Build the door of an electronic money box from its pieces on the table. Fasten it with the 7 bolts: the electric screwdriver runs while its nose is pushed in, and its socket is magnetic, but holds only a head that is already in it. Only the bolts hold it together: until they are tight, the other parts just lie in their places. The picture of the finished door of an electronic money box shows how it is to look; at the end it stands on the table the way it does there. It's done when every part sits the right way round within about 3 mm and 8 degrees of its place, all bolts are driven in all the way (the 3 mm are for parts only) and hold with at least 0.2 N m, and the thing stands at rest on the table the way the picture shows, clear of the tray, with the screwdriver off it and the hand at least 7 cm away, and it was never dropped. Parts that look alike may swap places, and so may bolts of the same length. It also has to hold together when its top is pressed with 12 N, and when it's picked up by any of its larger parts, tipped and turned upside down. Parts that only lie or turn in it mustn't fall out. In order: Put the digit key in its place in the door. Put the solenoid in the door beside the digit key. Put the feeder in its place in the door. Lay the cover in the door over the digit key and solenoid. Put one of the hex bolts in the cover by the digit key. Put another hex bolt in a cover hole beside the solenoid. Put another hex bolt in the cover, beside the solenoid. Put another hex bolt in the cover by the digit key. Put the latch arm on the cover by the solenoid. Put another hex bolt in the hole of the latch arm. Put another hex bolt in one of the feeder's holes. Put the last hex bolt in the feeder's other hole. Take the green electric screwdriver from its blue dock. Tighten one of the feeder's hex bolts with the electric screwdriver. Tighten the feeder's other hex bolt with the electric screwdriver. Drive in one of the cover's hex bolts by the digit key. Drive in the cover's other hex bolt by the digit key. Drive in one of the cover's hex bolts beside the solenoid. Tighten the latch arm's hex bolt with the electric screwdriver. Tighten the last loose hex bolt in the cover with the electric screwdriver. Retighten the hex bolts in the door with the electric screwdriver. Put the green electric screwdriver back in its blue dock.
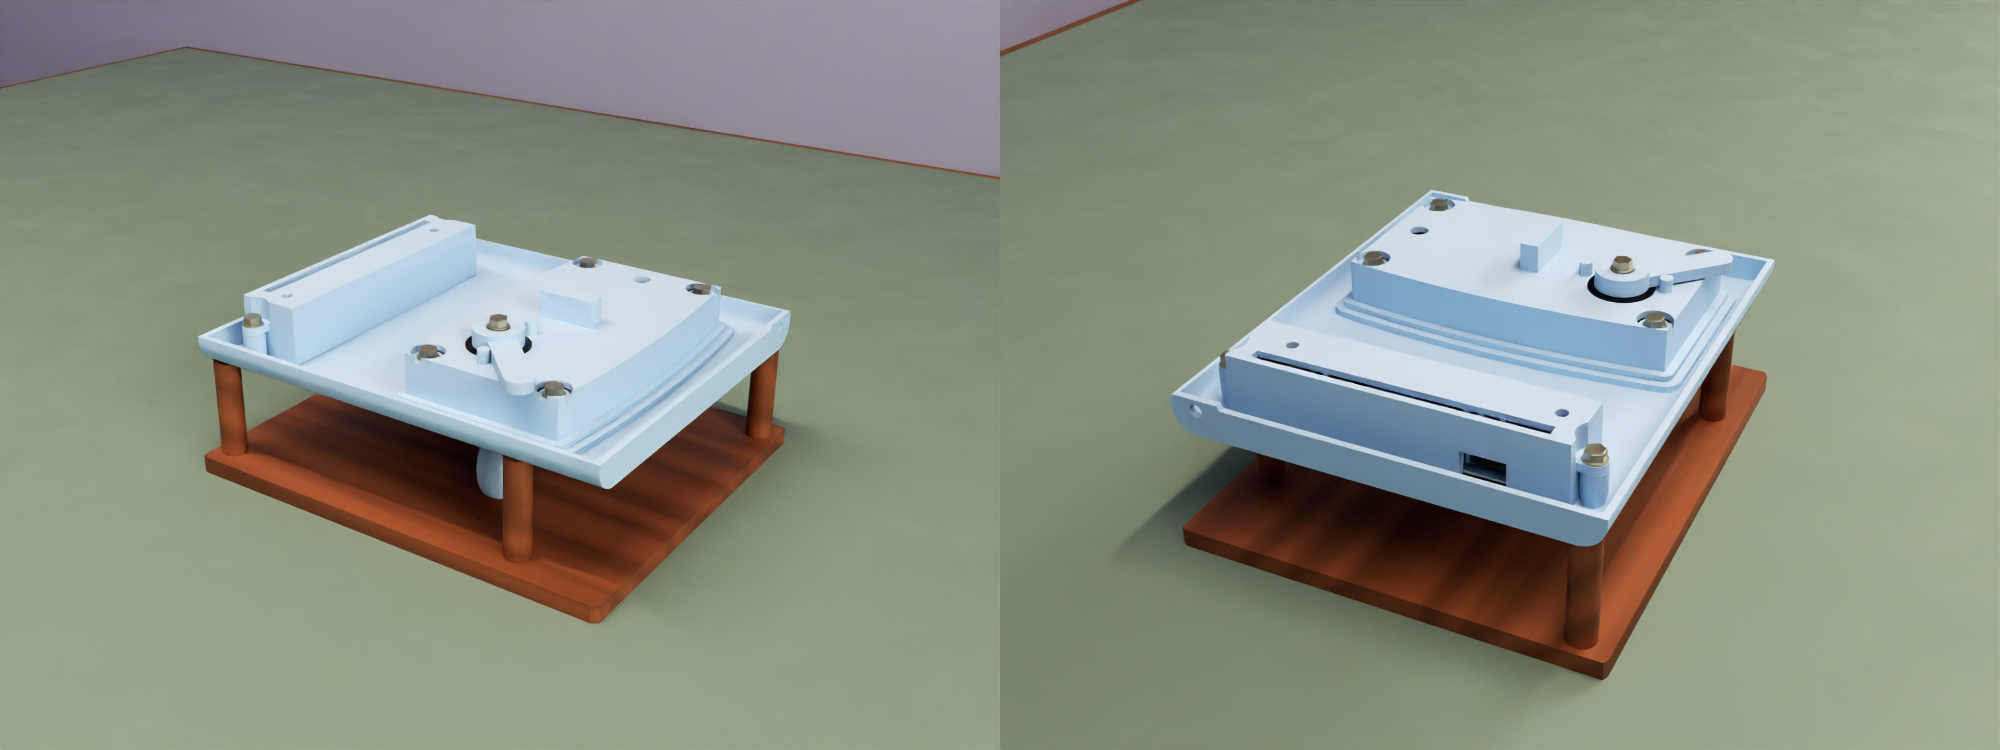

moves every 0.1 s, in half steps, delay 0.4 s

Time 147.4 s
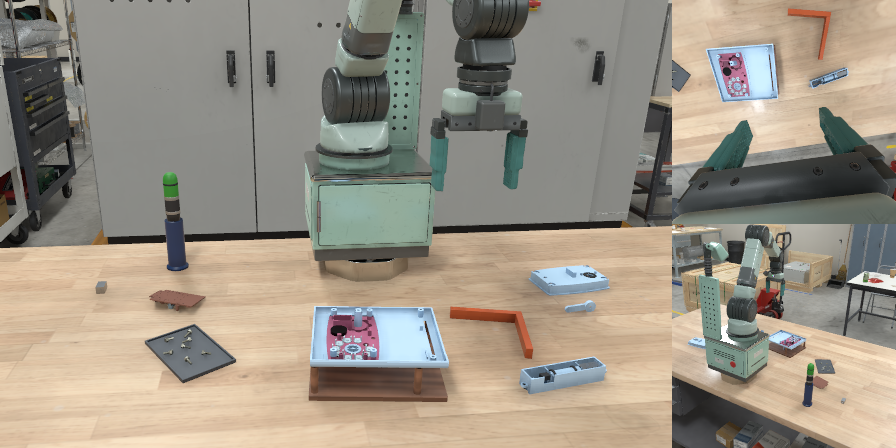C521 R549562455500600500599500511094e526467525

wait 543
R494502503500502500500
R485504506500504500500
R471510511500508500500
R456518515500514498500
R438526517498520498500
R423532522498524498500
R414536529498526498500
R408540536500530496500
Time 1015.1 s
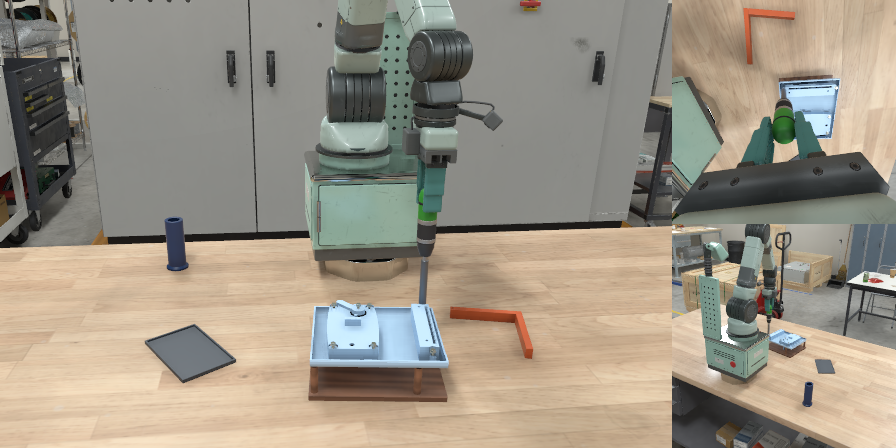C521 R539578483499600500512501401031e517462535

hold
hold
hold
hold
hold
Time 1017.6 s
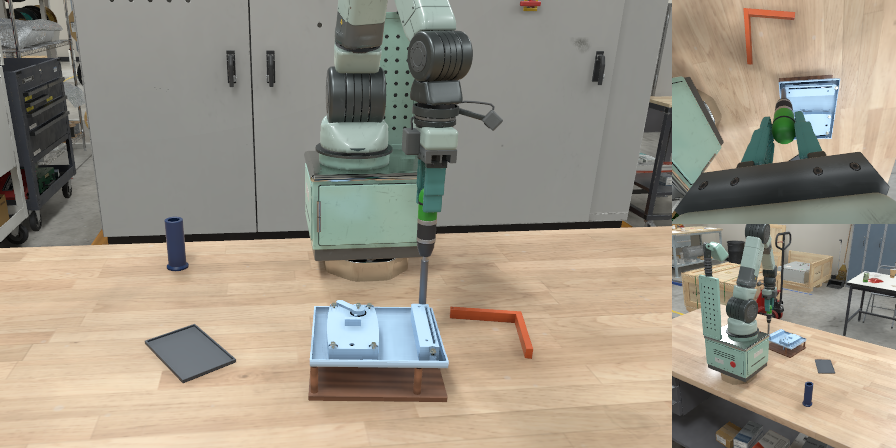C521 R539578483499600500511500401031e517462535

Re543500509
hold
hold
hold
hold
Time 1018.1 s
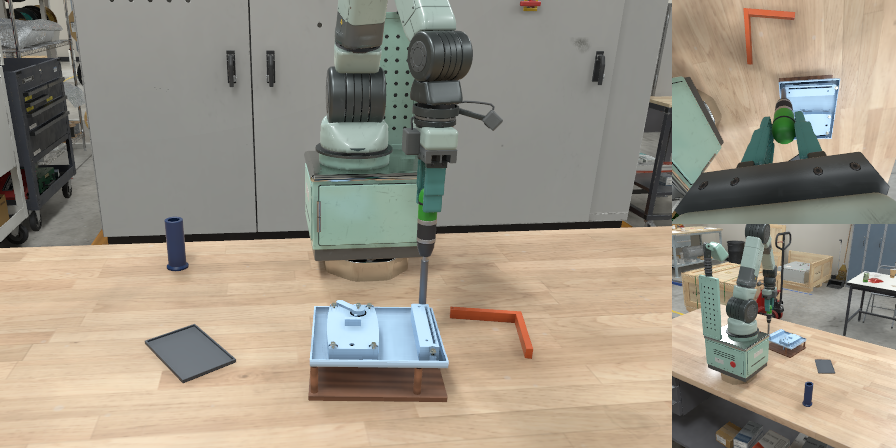C521 R539578483499600500511500401031e517462535

R496508502500500500500
hold
hold
hold
hold
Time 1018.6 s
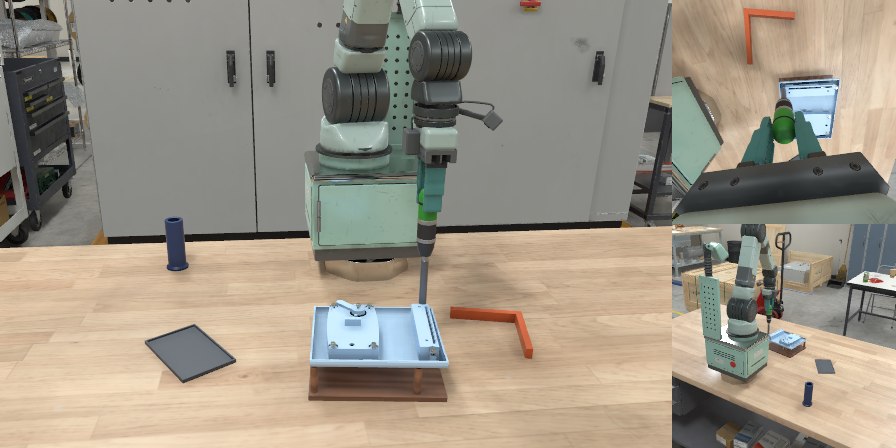C521 R539578483499600500511500401031e522461537

R498508500
hold
hold
hold
hold
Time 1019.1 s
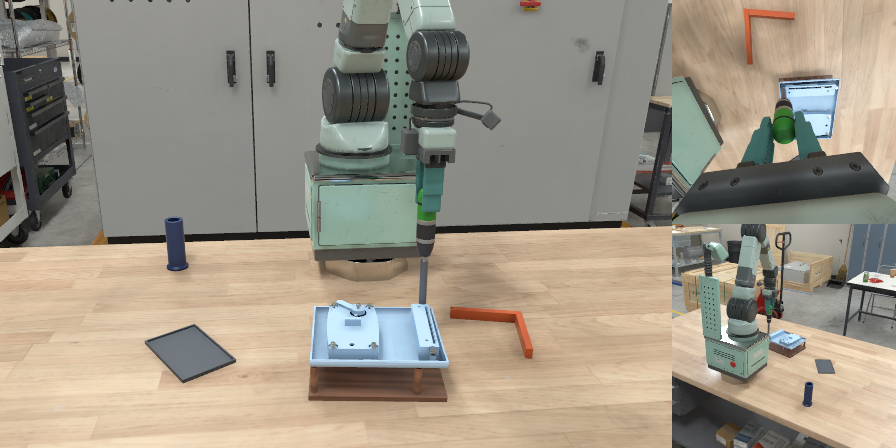C521 R538578483500600500511500401031e521461537

hold
hold
hold
hold
hold
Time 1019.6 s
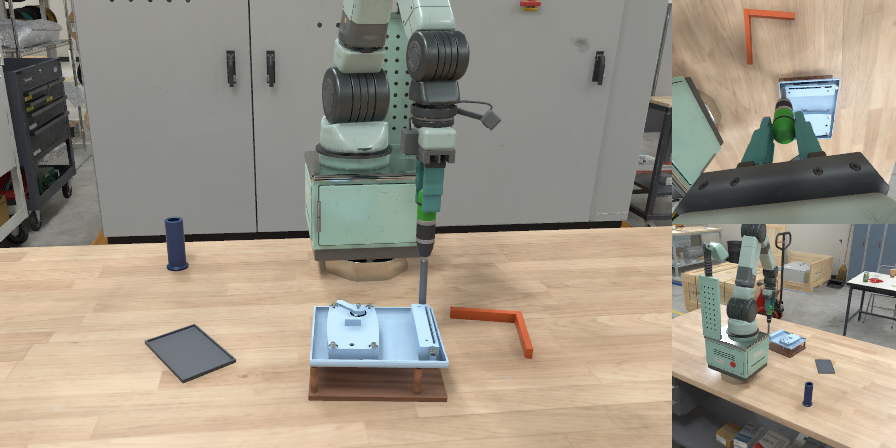C521 R538578483500600500512500401031e521461537

hold
hold
hold
hold
hold
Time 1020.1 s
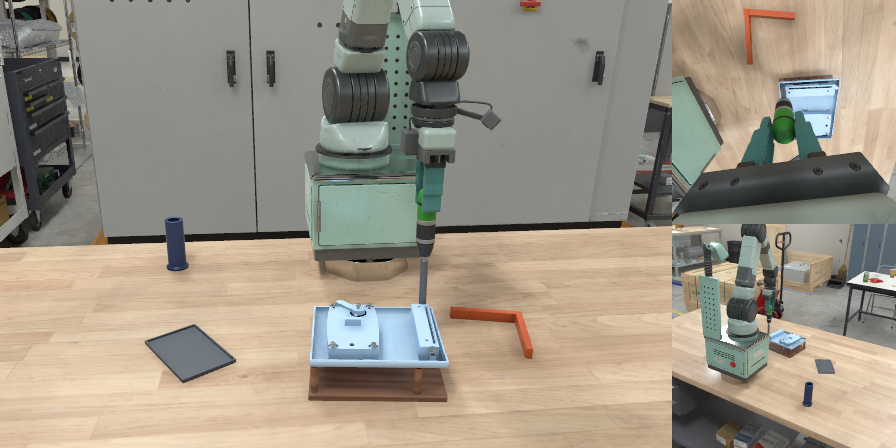C521 R538578483500600500512500401031e521461537

hold
hold
hold
hold
hold
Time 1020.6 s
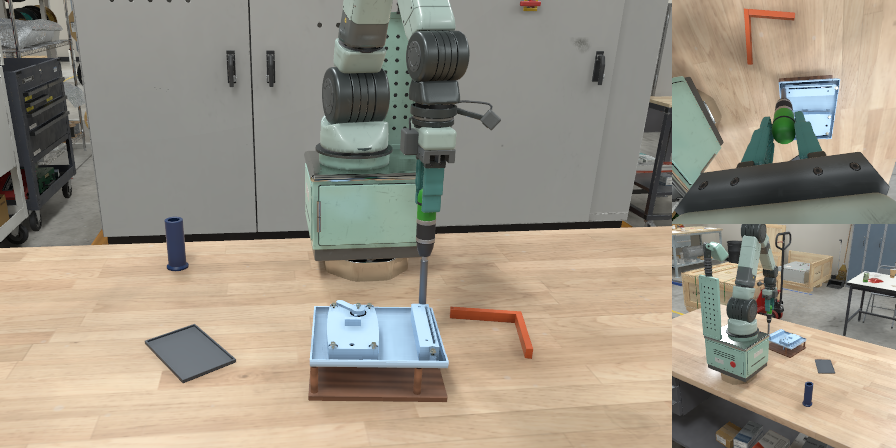C521 R538578483500600500512500401031e521461537

hold
hold
hold
hold
hold
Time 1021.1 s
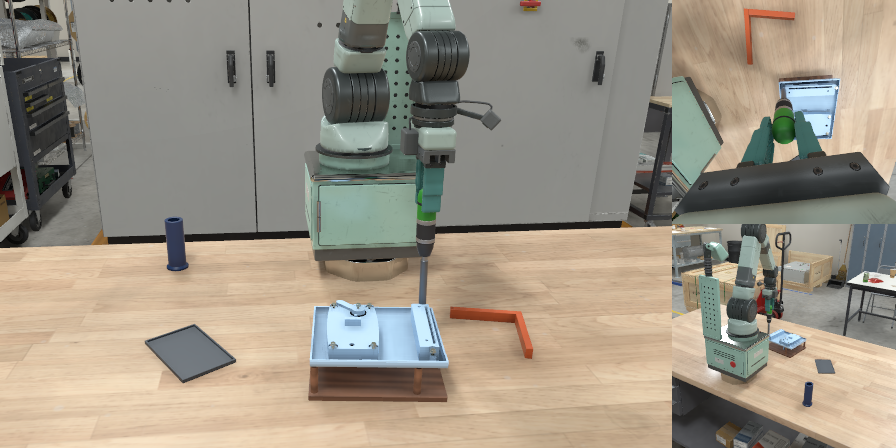C521 R538578483500600501512500401031e521461537

hold
hold
Re524502501
hold
hold
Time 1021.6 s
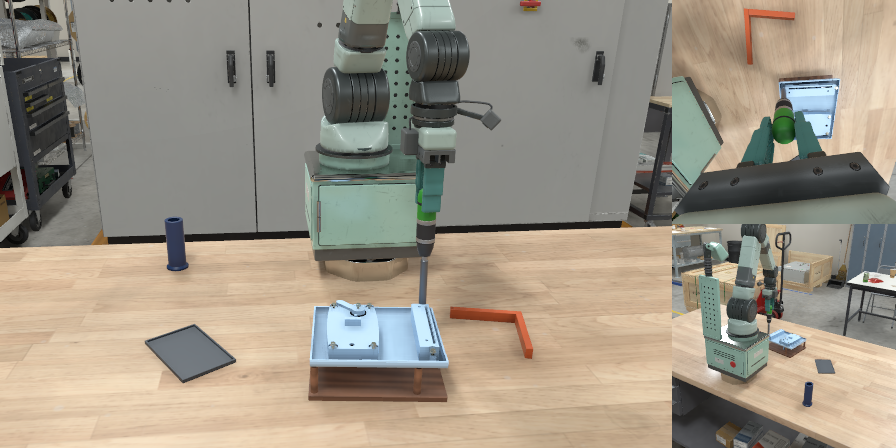C521 R538578483500600500512500401031e521461537

hold
hold
R498506502
R498504502
R498500502
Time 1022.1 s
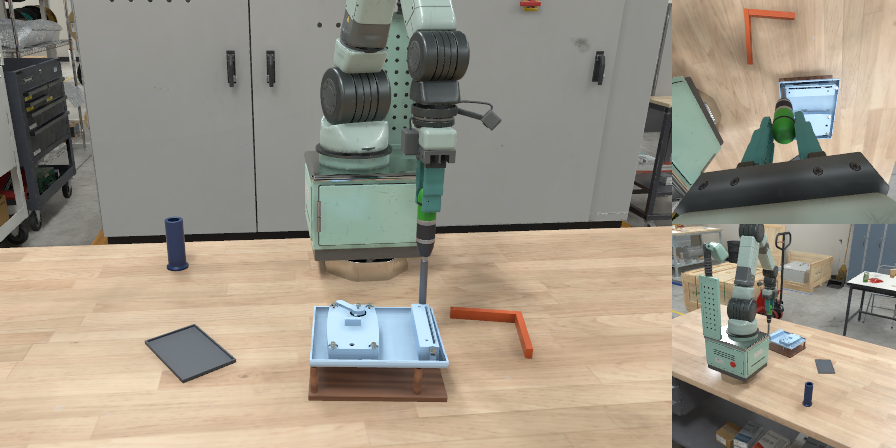C521 R538578483500600501512500401031e524462537

R498494502
R496490504
R494488503
R492484501500500502500
R492486499502500502500
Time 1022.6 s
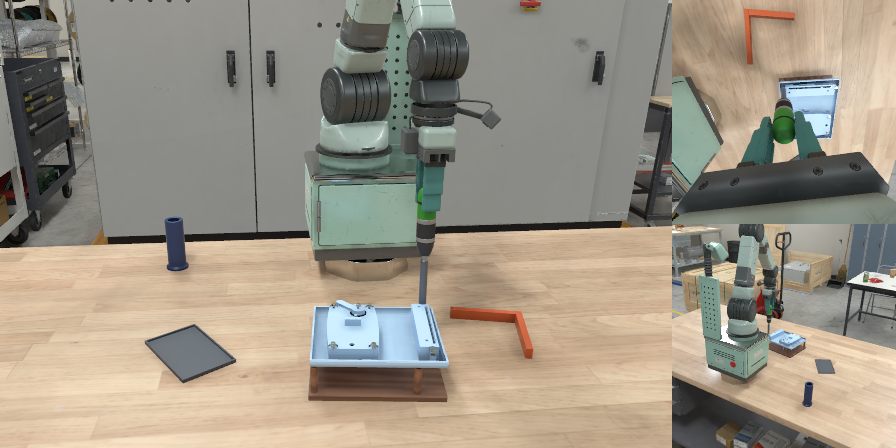C521 R538578483500600500511500401031e523461538

R492488499
R494492499500500502500
hold
hold
hold
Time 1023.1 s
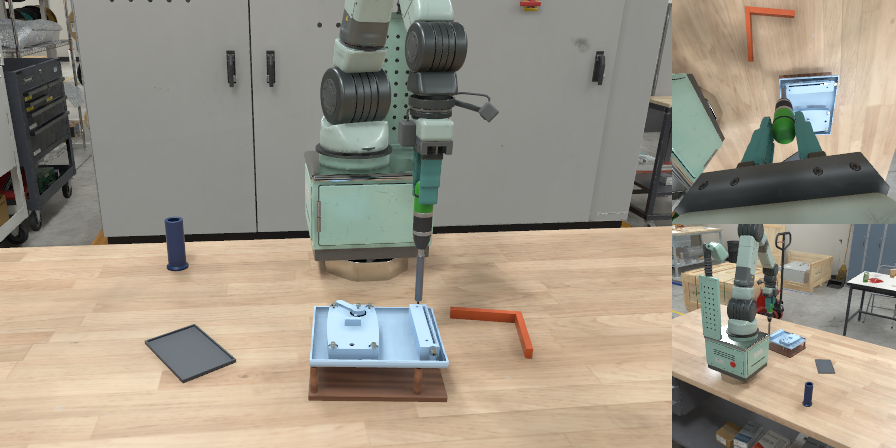C521 R537575483499600500512500401031e523460540

hold
hold
hold
hold
hold
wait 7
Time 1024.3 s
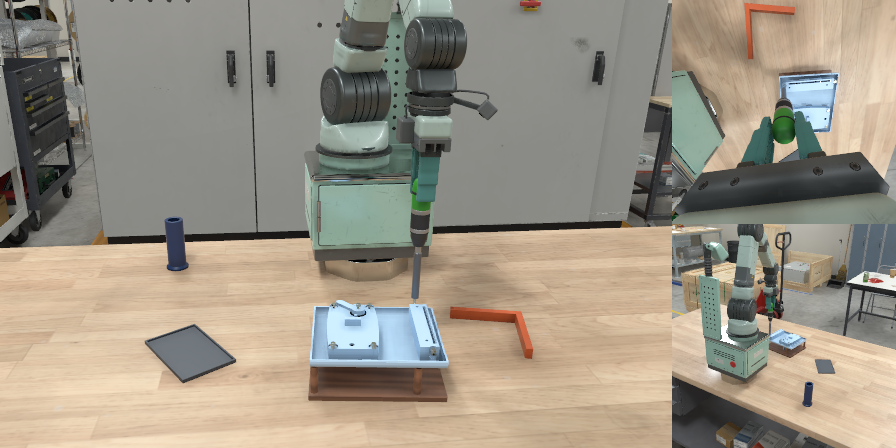C521 R536574483498600500512500401031e522460541

hold
hold
hold
hold
hold
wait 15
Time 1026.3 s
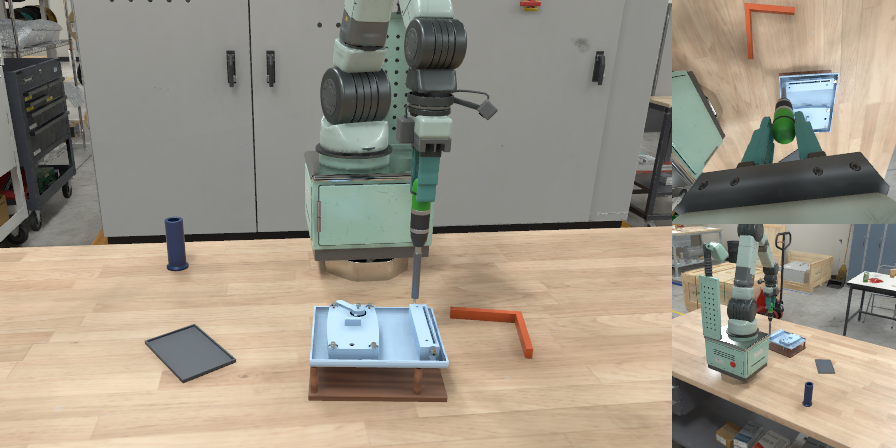C521 R536574483498600500512500401031e522460541

hold
hold
hold
hold
hold
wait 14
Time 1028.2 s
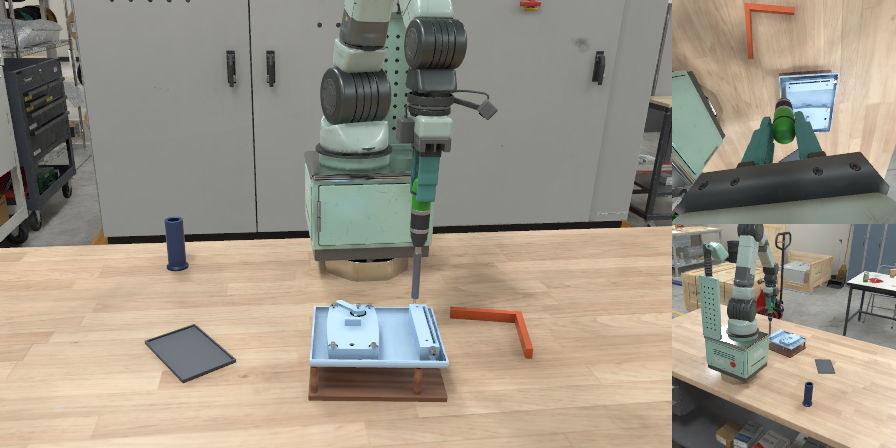C521 R536574483498600500512500401031e522460541

hold
hold
hold
hold
hold
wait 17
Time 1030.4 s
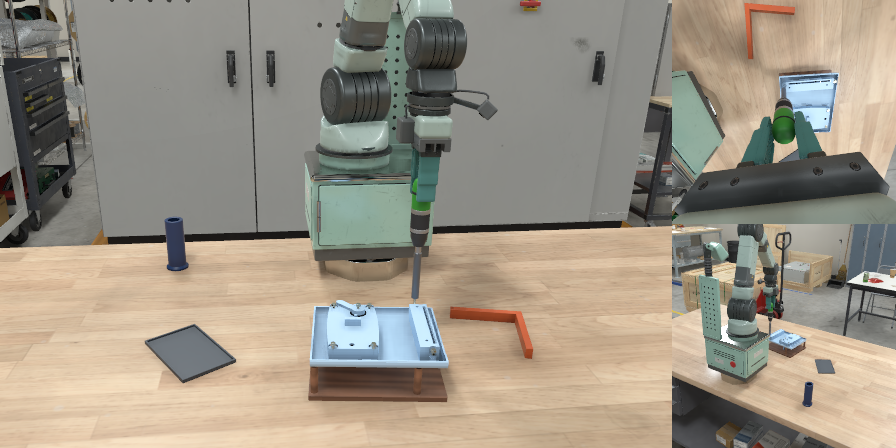C521 R536574483498600500512500401031e522460541

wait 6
R502500498
R504500498
R508500499
R510500499
R510500499
R506500499
hold
hold
R500498500
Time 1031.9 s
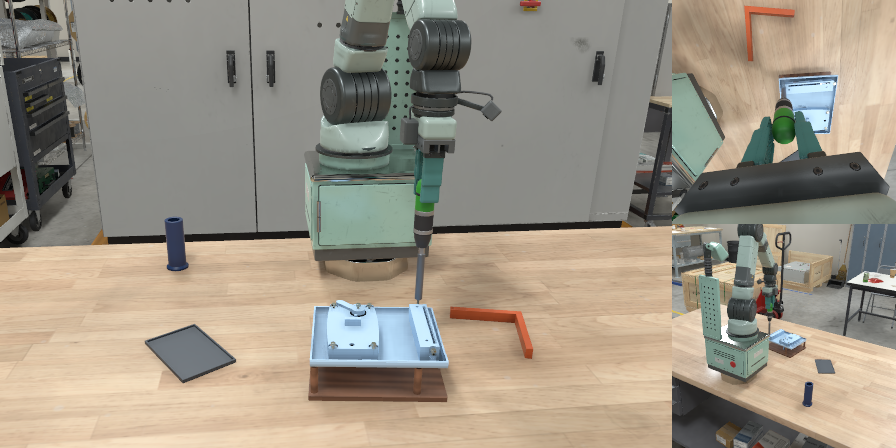C521 R538575483498600500512500401031e523460540

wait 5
R500500500
R500504502
R500506502
R500506502
R500506500
R500506500
R500506500
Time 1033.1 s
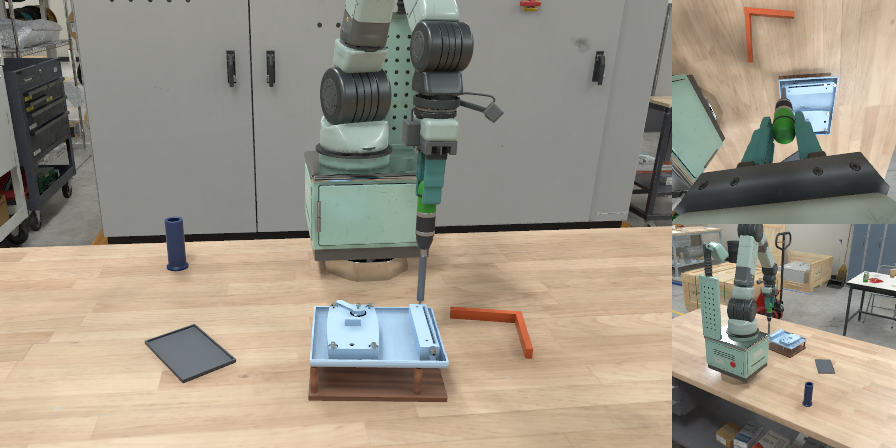C521 R538575483498600500512500401031e523461540

R500506500
R500506500
R500508500
hold
R500504500
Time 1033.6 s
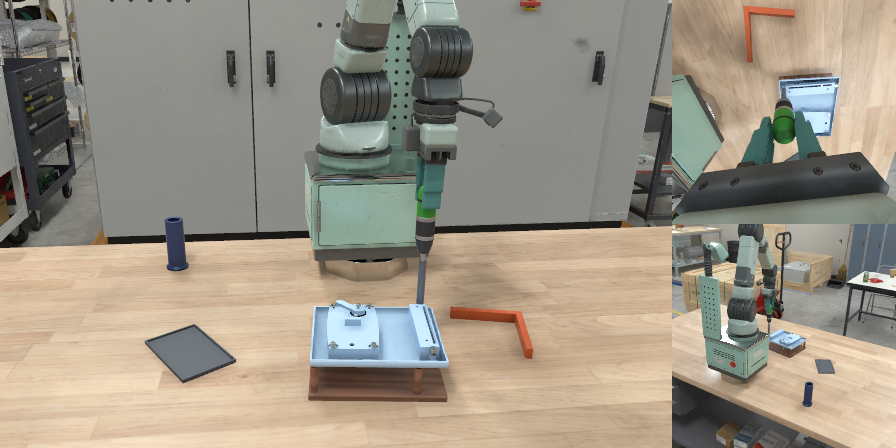C521 R538577483498600500512500401031e524461538

hold
hold
R500506502
hold
hold
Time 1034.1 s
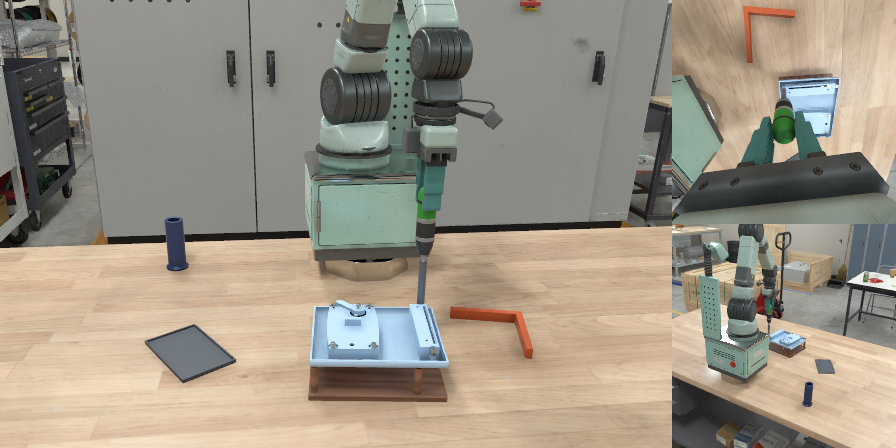C521 R538578483498600500512500401031e524461538

R498506500
hold
hold
hold
hold
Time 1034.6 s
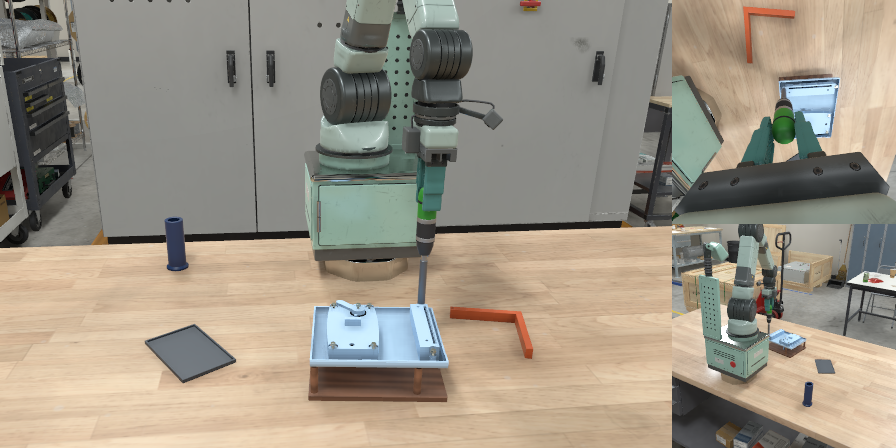C521 R538578483499600500512500401031e524461538

hold
hold
hold
hold
hold
